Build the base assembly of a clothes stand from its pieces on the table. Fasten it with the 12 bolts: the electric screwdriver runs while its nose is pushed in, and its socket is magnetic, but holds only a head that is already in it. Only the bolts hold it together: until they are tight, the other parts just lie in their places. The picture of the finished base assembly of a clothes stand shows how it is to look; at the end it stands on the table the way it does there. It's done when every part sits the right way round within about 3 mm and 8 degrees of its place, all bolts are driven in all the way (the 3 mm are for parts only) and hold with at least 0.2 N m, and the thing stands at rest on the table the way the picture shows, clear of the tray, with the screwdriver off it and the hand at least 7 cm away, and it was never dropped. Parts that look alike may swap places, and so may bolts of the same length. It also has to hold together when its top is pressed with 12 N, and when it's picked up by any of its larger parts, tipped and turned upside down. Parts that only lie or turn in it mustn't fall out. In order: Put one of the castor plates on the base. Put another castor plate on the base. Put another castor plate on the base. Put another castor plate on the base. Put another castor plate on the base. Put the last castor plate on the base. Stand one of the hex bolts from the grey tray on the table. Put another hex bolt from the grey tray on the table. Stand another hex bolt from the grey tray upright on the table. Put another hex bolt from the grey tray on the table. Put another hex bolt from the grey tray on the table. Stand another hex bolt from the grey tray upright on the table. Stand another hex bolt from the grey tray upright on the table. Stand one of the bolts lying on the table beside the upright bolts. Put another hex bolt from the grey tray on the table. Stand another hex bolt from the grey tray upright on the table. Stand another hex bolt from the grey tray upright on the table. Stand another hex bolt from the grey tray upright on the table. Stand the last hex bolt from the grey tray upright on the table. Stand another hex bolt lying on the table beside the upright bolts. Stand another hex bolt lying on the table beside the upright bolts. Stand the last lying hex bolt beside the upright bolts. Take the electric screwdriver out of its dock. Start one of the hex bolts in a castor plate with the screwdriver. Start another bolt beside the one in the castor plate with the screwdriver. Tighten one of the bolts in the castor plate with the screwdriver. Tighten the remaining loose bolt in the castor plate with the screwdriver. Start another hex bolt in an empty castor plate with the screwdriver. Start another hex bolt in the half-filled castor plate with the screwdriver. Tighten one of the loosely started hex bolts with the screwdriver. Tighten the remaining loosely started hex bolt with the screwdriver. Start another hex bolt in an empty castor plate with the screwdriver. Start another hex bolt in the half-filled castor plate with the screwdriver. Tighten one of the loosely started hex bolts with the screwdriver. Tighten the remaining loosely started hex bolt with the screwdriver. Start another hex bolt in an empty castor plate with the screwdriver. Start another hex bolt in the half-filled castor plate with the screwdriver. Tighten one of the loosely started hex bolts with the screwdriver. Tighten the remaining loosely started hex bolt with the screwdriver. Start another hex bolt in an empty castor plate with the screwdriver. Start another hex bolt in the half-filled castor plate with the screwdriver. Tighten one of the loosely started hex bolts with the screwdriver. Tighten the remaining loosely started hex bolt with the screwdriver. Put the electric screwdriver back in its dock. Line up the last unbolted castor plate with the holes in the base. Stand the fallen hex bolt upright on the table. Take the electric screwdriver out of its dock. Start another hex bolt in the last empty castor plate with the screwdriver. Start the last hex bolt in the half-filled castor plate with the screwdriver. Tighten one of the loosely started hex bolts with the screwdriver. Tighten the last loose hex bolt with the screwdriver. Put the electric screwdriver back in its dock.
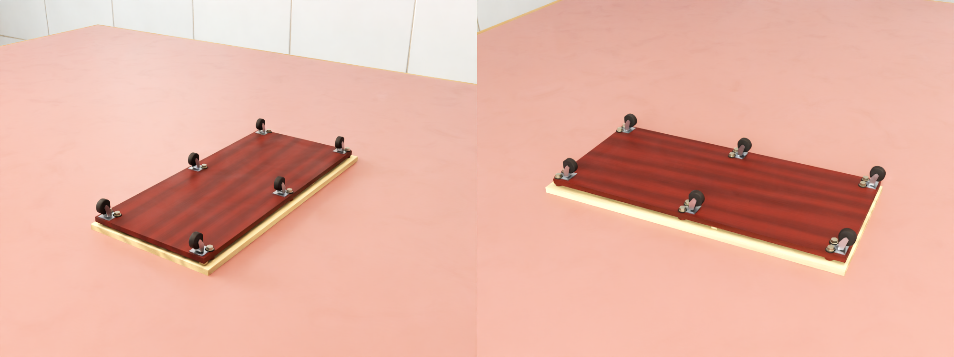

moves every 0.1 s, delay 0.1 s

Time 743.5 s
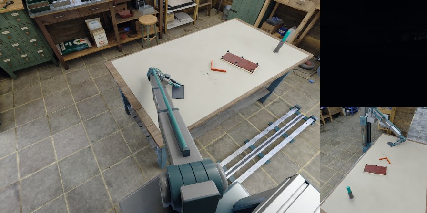C553 R538721470591534476526500597010e490693460

hold
hold
R500501500
R500502500
hold
R499502500
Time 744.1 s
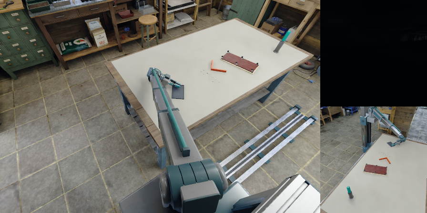C553 R538721470591534476526500597010e490693461

R499502500
hold
hold
hold
hold
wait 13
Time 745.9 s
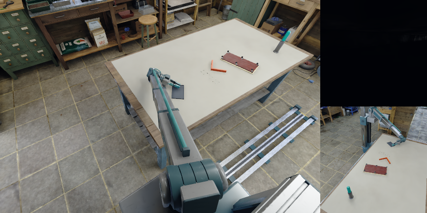C553 R537722470591534476526500597010e490694461

hold
hold
hold
hold
hold
R501500500
R502500499
R503500499
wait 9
R500500500500500500490
hold
